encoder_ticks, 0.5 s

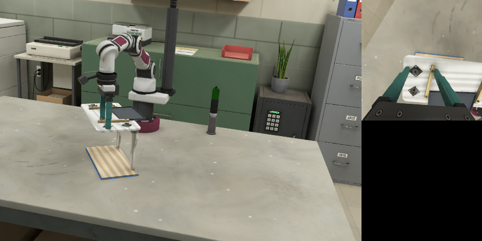R joints -1 55 39 -32 104 -157, 543 12 204, -1 0 -100, -81 -58 1, 65. Camera 1778 473 669, -94 -15 -32, -19 98 9
2034,2672,2497,1681,3228,260,65

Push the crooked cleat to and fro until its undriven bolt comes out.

2034,2676,2490,1679,3233,252,80
